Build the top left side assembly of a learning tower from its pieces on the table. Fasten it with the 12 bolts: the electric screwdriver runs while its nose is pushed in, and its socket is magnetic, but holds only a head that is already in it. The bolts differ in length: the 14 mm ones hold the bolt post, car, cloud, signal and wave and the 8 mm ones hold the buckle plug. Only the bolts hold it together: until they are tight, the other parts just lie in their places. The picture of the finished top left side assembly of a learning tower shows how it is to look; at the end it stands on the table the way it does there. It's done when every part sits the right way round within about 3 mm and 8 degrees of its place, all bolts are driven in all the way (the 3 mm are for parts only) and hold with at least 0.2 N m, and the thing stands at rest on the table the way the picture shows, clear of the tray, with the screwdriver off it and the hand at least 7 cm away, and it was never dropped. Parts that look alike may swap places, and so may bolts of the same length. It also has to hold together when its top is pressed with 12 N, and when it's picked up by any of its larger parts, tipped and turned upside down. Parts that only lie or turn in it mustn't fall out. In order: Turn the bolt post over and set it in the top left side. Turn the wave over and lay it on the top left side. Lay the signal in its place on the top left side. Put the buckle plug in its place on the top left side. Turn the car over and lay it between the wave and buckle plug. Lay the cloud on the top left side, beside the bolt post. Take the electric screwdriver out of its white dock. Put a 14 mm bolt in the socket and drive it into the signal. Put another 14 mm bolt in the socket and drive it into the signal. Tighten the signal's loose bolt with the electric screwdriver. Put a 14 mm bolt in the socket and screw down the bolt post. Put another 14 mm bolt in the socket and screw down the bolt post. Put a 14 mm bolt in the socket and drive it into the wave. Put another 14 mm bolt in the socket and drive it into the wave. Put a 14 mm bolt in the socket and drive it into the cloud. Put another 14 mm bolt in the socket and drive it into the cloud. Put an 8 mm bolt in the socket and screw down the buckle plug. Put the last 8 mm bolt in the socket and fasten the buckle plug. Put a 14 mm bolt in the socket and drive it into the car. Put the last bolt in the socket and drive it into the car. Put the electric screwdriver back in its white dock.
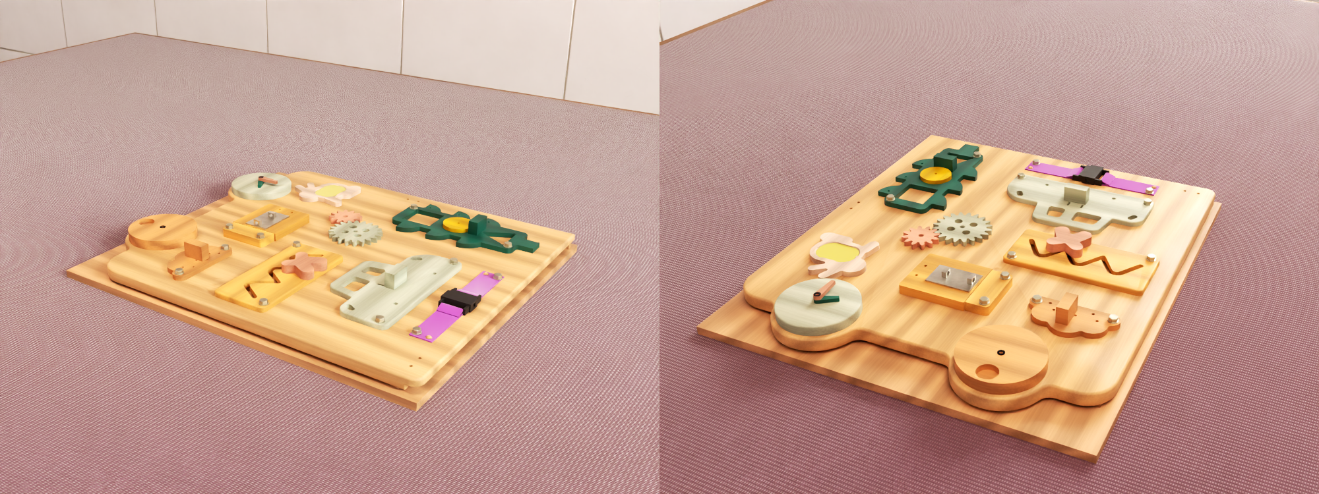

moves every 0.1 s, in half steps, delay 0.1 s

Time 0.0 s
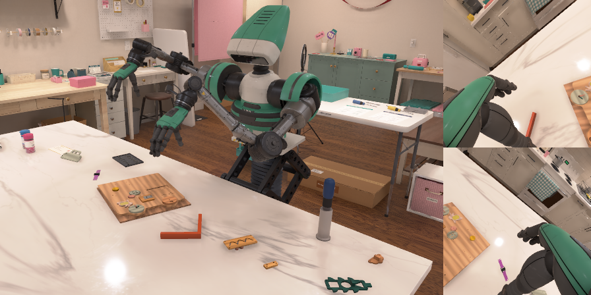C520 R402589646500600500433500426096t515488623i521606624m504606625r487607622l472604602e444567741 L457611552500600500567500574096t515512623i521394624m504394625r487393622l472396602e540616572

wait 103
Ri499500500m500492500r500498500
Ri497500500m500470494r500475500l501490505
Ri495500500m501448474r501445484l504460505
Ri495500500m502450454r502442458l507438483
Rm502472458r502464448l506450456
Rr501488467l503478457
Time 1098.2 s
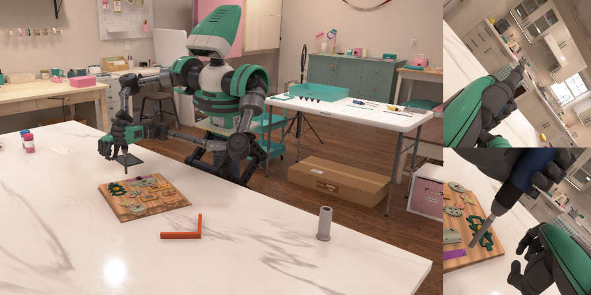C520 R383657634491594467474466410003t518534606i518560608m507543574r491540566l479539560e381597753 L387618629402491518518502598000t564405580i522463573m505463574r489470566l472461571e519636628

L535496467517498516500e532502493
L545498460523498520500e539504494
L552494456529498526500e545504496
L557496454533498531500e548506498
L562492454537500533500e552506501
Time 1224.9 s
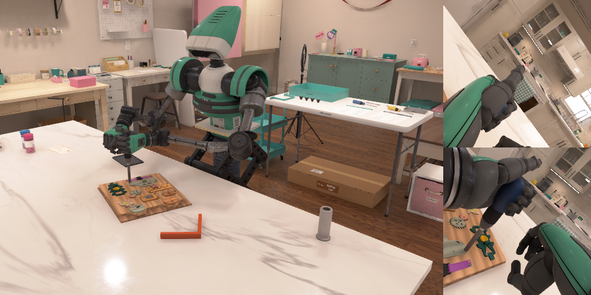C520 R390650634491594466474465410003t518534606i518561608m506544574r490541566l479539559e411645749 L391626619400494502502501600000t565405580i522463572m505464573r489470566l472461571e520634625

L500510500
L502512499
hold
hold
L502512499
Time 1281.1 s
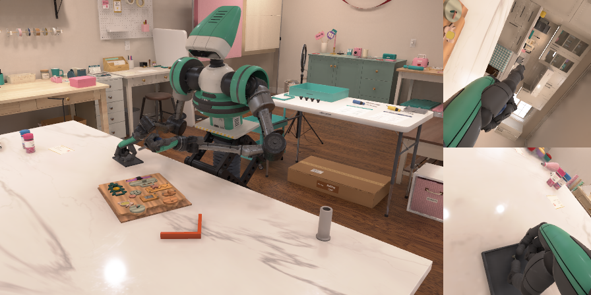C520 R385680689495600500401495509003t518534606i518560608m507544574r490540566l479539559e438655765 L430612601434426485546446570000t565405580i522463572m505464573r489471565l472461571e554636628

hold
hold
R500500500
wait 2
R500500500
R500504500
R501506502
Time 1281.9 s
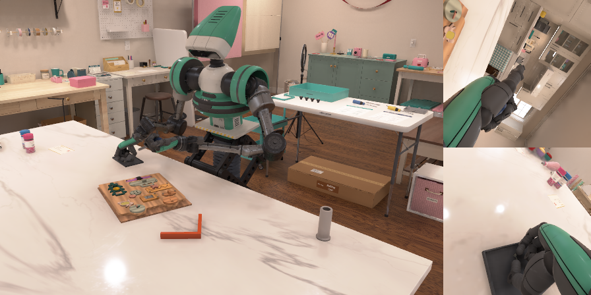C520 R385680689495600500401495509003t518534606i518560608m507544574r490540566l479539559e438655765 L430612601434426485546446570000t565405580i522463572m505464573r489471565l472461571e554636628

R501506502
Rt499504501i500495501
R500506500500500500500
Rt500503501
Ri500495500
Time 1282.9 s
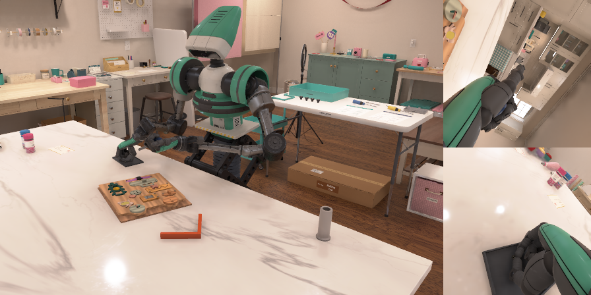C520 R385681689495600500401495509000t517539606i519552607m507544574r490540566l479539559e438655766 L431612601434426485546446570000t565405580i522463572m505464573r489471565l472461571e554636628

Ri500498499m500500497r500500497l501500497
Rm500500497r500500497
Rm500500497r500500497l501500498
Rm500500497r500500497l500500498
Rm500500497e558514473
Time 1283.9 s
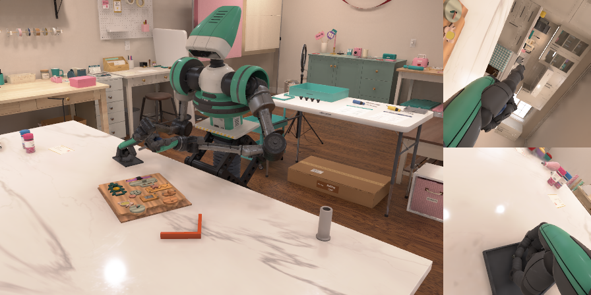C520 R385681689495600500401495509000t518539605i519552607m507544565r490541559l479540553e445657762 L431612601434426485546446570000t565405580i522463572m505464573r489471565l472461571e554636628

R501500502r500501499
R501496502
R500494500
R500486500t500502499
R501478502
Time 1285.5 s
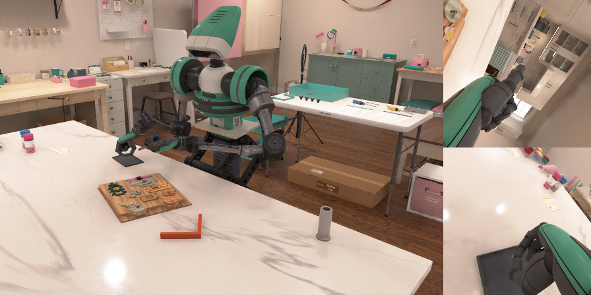C520 R385673689495600500401495509000t518539605i520552607m507544565r490542558l479541553e444657760 L430612601434426485546446570000t565405580i522463572m505464573r489471565l472461571e554636628

Rt500503499
hold
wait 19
R503498496497498499500
R504496489493494499500
R506494481487486495500
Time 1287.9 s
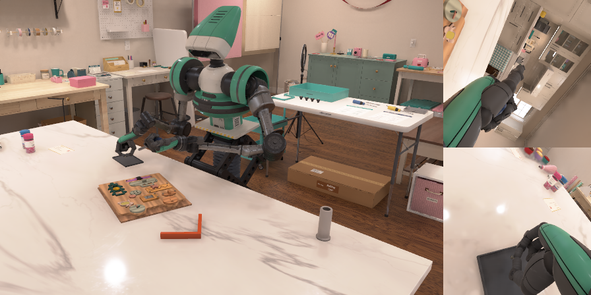C520 R385673688495600499401495509000t518539606i520552608m507544565r490542558l479541553e444657760 L430612601434426485546446570000t565405580i522463572m505464573r489471565l472461571e554636628

R511490472479480495500
R514486466475476495500
R515486463474474493500
R514486462473474491500
R513488462471474492500
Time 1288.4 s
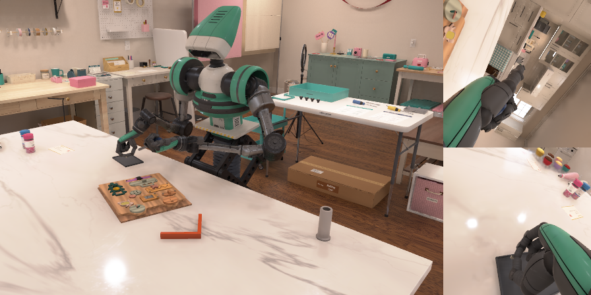C520 R389671680502598481400500491000t518539606i520552608m507544565r490542558l479541553e446657763 L430612601434426485546446570000t565405580i522463572m505464573r489471565l472461571e554636628

R514488462472474494500e498496519
R514486464472474494500
R513486462471474492500
R513488462471474492500
R514488462471474492500
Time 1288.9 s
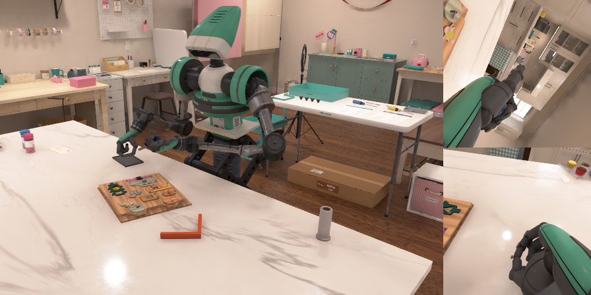C520 R393667669517590459406502466000t518539606i520552608m507544565r490542558l479541553e445656767 L430612601434426485546446570000t565405580i522463572m505464573r489471565l472461571e554636628

R514490462471474492500
R512490461471474492500
R512490461474474493500
R512490461474474493500
R513490462474476493500
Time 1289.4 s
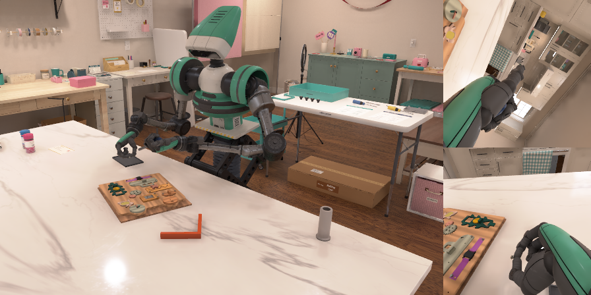C520 R397664657535576445417498444000t518539606i520552608m507544565r490542558l479541553e441655768 L430612601434426485546446570000t565405580i522463572m505464573r489471565l472461571e554636628

R510492471479482495500
R505494479485488496500
R504498489492492497500
hold
hold
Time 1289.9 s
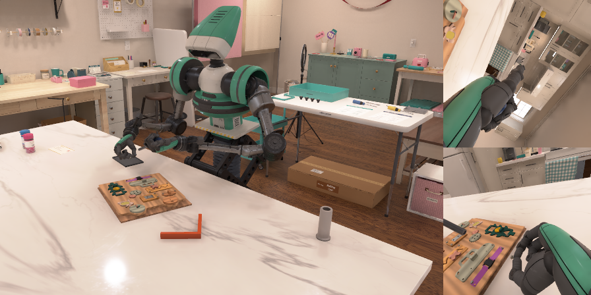C520 R400661650547564440426492433000t518539606i520552608m507544565r490542558l479541553e437655767 L430612601434426485546446570000t565405580i522463572m505464573r489471565l472461571e554636628

hold
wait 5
R500498500i500497498
hold
hold
hold
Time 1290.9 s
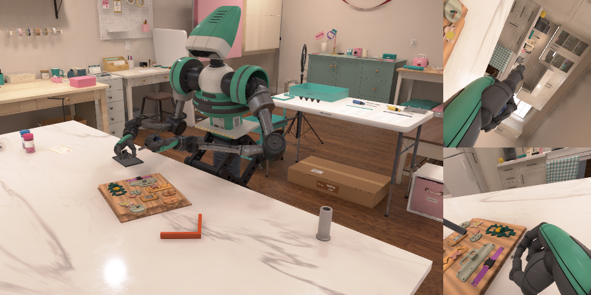C520 R400661650548564440426492433000t518539606i519552607m507544565r490542558l479541553e437655766 L430612601434426485546446570000t565405580i522463572m505464573r489471565l472461571e554636628

hold
hold
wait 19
L497498504502498499500
L495500507504494494500
L487504515505488487500
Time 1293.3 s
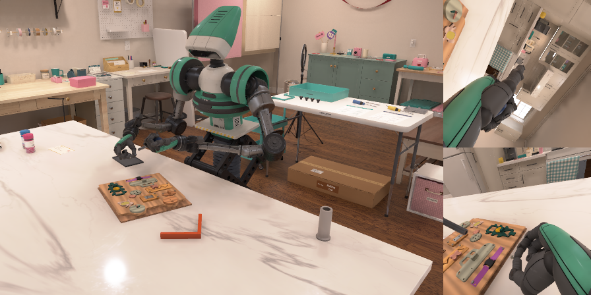C520 R400661650548564440426492433000t518539606i519552607m507544565r490542558l479541553e437655766 L430612602434427484544445571000t565405580i522463572m505464573r489471565l472461571e554636628

L483508524505482478500
L476512532506478472500
L470516535509474469500
L468516534509474469500
L468518534507476470500
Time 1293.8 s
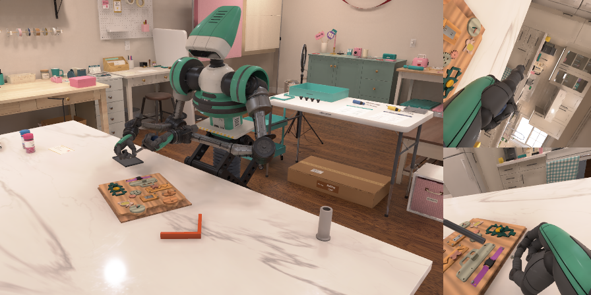C520 R400661650548564440426492433000t518539606i519552607m507544565r490542558l479541553e437655766 L424616608424445467516434573000t565405580i522463572m505464573r489471565l472461571e544640630

L471516532506480477500e433518522
L475514526505486484500
L482510518
L490508512503498496500
L496504506
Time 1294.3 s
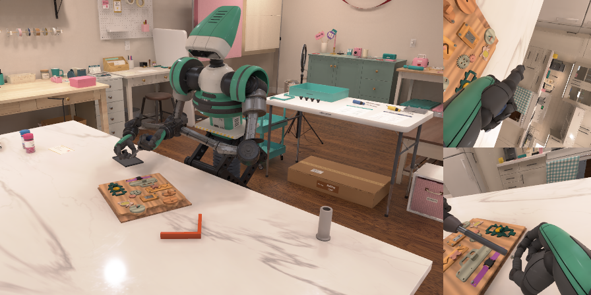C520 R400661650548564440426492433000t518539606i519552607m507544565r490542558l479541553e437655766 L417621614421458455496430572000t565405580i522463572m505464573r489471565l472461571e529645635

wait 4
L500498500
hold
Rt501502499
hold
hold
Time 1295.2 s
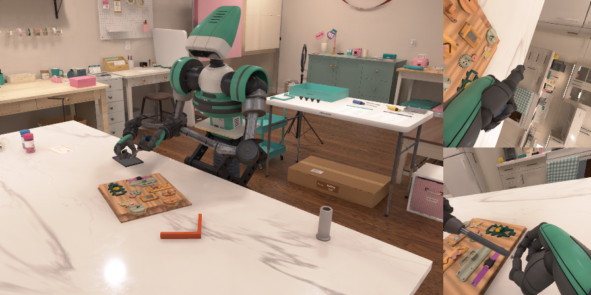C520 R400661650548564440426492433000t518539606i519552607m507544565r490542558l479541553e437655766 L416621615421459455496430571000t565405580i522463572m505464573r489471565l472461571e529645636

hold
hold
hold
Rt500503499
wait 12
R500496500
R502494499
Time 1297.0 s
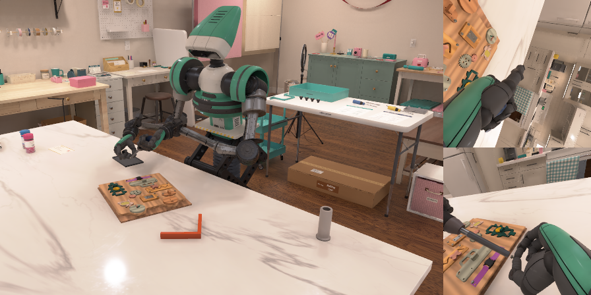C520 R400661650548564440426492433000t518539606i519552607m507544565r490542558l479541553e437655766 L416621615421459455496430571000t565405580i522463572m505464573r489471565l472461571e529645636

R504494498
R503496496
R501496497
R502496499
hold
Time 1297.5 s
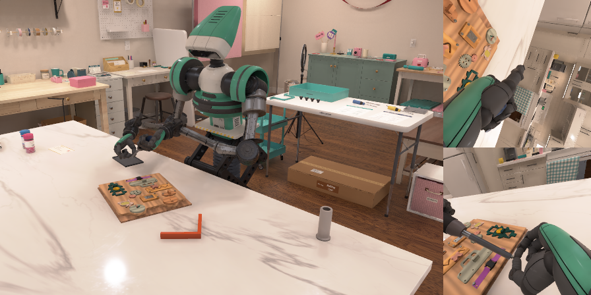C520 R401660649548564440426492433000t518539606i519552607m507544565r490542558l479541553e436655766 L416621615421459455496430571000t565405580i522463572m505464573r489471565l472461571e529645636

R504498498
hold
hold
hold
hold
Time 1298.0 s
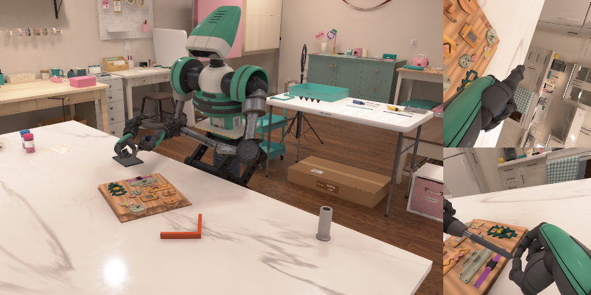C520 R401660649548564440426492433000t518539606i519552607m507544565r490542558l479541553e437655766 L417621615421459455496430571000t565405580i522463572m505464573r489471565l472461571e529645636

hold
R503496501
hold
R502498499
hold
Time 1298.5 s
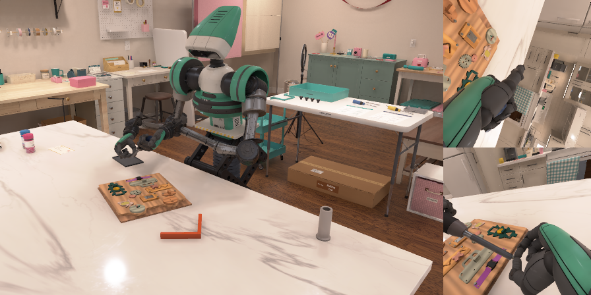C520 R401660649548564440426492433000t518539606i519552607m507544565r490542558l479541553e437655766 L417621615421459455496430571000t565405580i522463572m505464573r489471565l472461571e529645636

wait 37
R500500500
R499502503
R497502504
R496504504
hold
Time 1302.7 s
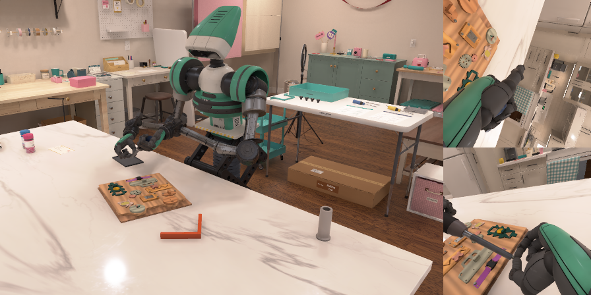C520 R401660649548564440426492433000t518539606i519552607m507544565r490542558l479541553e437655766 L416622615421459455496430571000t565405580i522463572m505464573r489471565l472461571e529645636

hold
hold
Ri500498499
hold
hold
Rt500503498
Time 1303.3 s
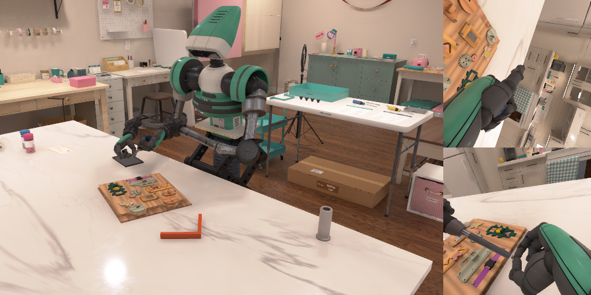C520 R400660650548564440426492433000t518539606i519552608m507544565r490542558l479541553e436655766 L416621615421459455496430571000t565405580i522463572m505464573r489471565l472461571e529645636

hold
hold
hold
hold
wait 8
Ri501497498
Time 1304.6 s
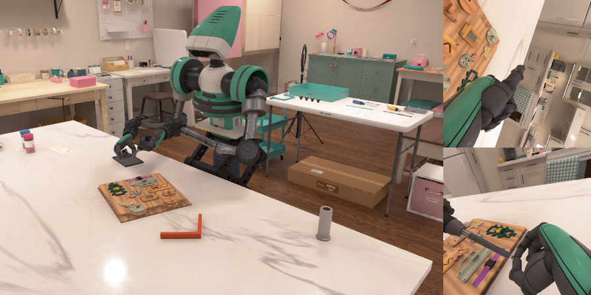C520 R400661650548564440426492433000t518539606i519552608m507544565r490542558l479541553e436655766 L416621615421459455496430571000t565405580i522463572m505464573r489471565l472461571e529645636

hold
hold
hold
hold
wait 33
L500498500498502501500
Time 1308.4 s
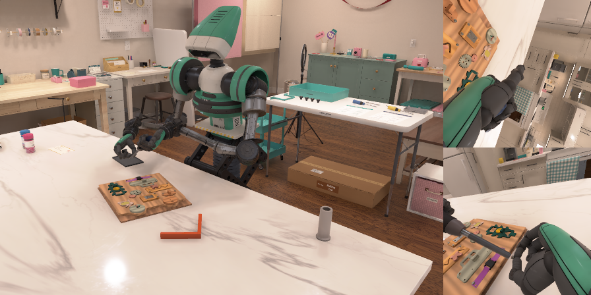C520 R400661650548564440426492433000t518539606i520552608m507544565r490542558l479541553e436655766 L416621615421459455496430571000t565405580i522463572m505464573r489471565l472461571e529645636

L501496502496506504500
L502494504492510511500
L502492508487516515500
L502492508485520519500
L503492510483522520500
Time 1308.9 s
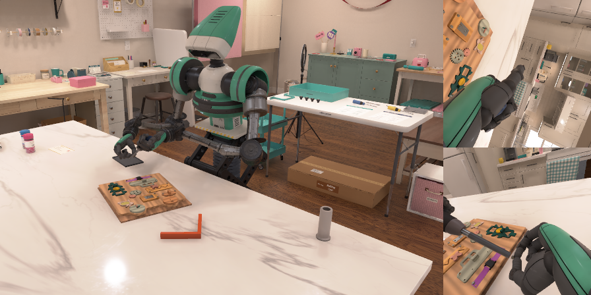C520 R400660650548564440426492433000t518539606i520552608m507544565r490542558l479541553e436655766 L417620617422446468511438578000t565405580i522463572m505464573r489471565l472461571e534644634

L503492510483522520500e528486480
L503492510483522520500
L503492510483522520500
R501498502 L505492511482522518500
L505492511480522519500
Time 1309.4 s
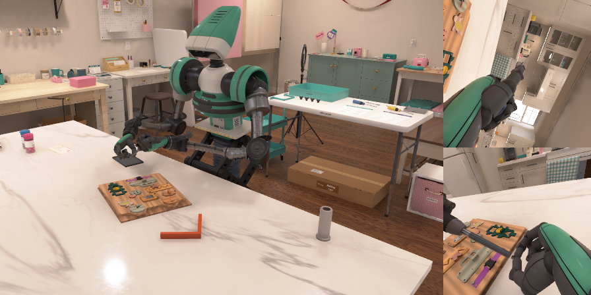C520 R400660650548564440426492433000t518539606i520552608m507544565r490542558l479541553e436655766 L417617620429431492535454581000t565405580i522463572m505464573r489471565l472461571e539641630

L507494510481522521500r500498495
L506494508483522520500
L506494508483520520500
L504496509484518517500
L505496506488516512500
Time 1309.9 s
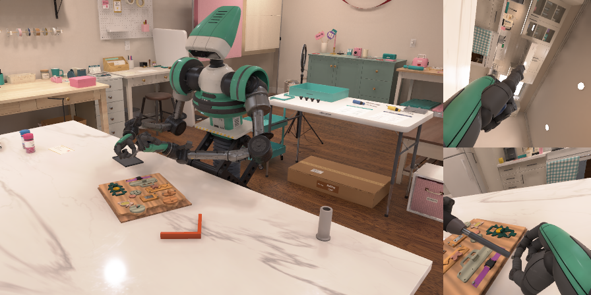C520 R400660650548564440426492433000t518539606i520552608m507544565r490542558l479541553e436655766 L420616623443420517557476579000t565405580i522464572m505464573r489471565l472461571e541638626

L504496504493510508500
L502498504496504504500
hold
L500496500
hold
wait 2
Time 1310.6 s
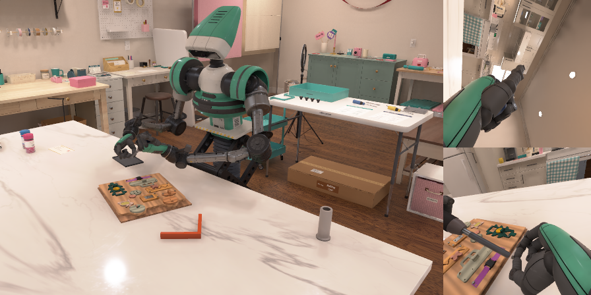C520 R400660650548564440426492433000t518539606i520552608m507544565r490542558l479541553e436655766 L420615625448418525563484576000t565405580i522464572m505464573r489471565l472461571e539636624

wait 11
Rt501503499
hold
hold
hold
Rt500503498
hold
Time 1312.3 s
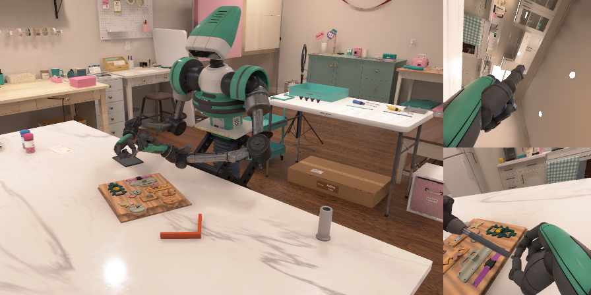C520 R400660650548564440426492433000t518539606i520552608m507544565r490542558l479541553e436655766 L420615625448418525563484576000t565405580i522464572m505464573r489471565l472461571e539636624

hold
R501500497
R502500495498502501500
R504498496
hold
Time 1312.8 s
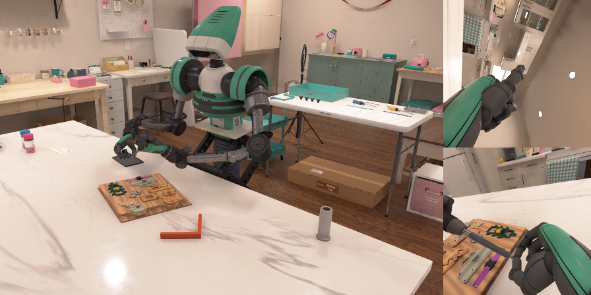C520 R400661649547564439426491433000t518539606i520552608m507544565r490542558l479541553e437655766 L420615625448418525563484576000t565405580i522464572m505464573r489471565l472461571e539636624

R502496499
hold
R501498497
R502498499
R502498499
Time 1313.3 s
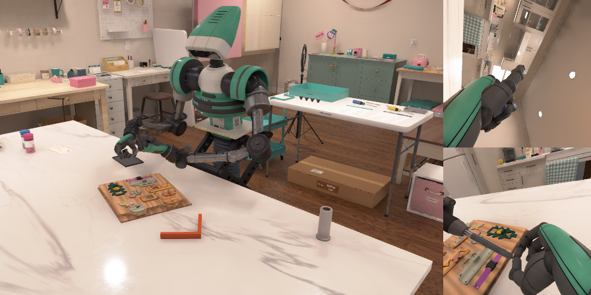C520 R401660649547564439426491434000t518539606i520552608m507544565r490542558l479541553e437655765 L420615625448418525563484576000t565405580i522464572m505464573r489471565l472461571e539636624

hold
hold
R500498500
hold
hold
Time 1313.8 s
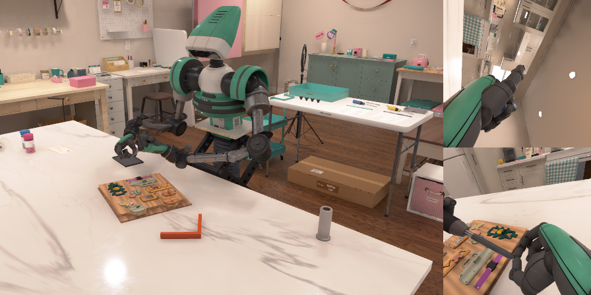C520 R401660648547564439426491434000t518539606i520552608m507544565r490542558l479541553e437655765 L420615625449418525563484576000t565405580i522464572m505464573r489471565l472461571e539636624

R503498501
hold
hold
hold
hold
R499498498
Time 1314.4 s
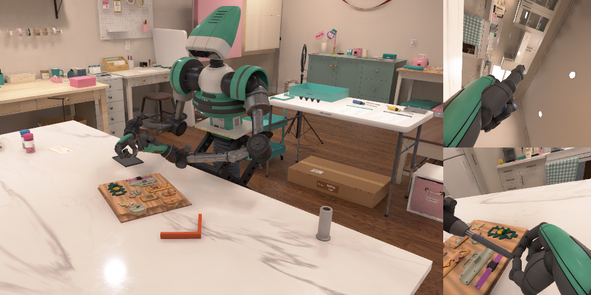C520 R401660648547564439426491434000t518539606i520552608m507544565r490542558l479541553e437655765 L420615625448418525563484576000t565405580i522464572m505464573r489471565l472461571e539636624

hold
hold
Lm500498494
hold
hold
hold
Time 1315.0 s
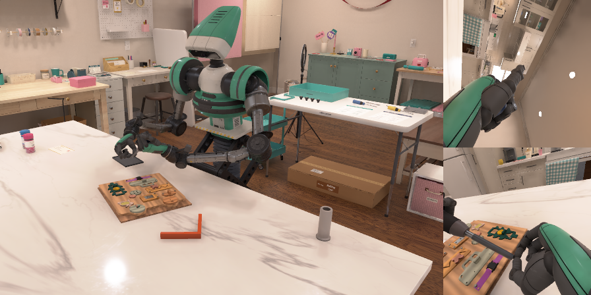C520 R401660648547564439426491434000t518539606i520552607m507544565r490542558l479541553e437655765 L420615624449418525563484576000t565405580i522464572m505464573r489471565l472461571e539636624

hold
hold
hold
Ri500498499
hold
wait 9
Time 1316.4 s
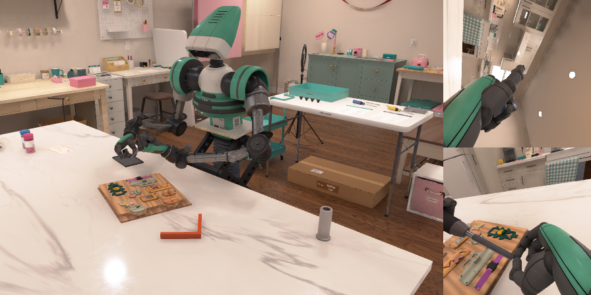C520 R401660648547564439426491434000t518539606i519552608m507544565r490542558l479541553e437655765 L420615625449418525563484576000t565405580i522464572m505464573r489471565l472461571e539636624

hold
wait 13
R503500501t500502499i500499499
Rt499500500i500499500
Rt500499500i500501500
R500500500t500498500i500502500
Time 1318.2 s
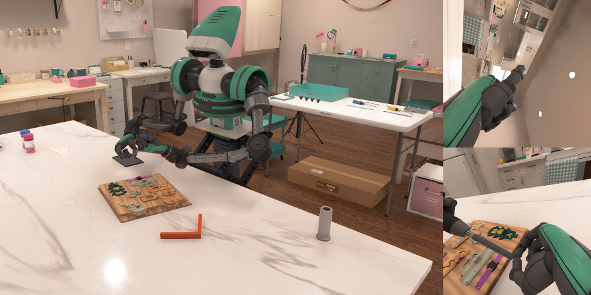C520 R401660648547564439426491434000t517539606i519552608m507544565r490542558l479541553e437655765 L420616625448418525563484576000t565405580i522464572m505464573r489471565l472461571e539636624

Rt501497500i500503500
Rt500497500i499503500
Ri499504500m500500502r500499502l500499501
Rt500500501m500499505l501498503
Rt500498500i500504500l501498503
